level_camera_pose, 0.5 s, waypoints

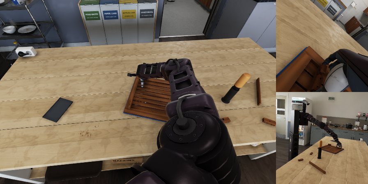R 36 638 623, 1 100 0, 22 -1 97, 46, tips 13 0 104, 12 79 105, 5 37 55, -8 35 48, -18 34 43. Base. Head -51 50. Camera 1427, 0 77 64, 100 0 0
R509660406501600500522499597046t500500500i500500500m500500500r500500500l500500500 B500500500 E500500

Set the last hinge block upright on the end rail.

R509659406501600500522499597056t500493500i501507500m500500507r500499507l501499506
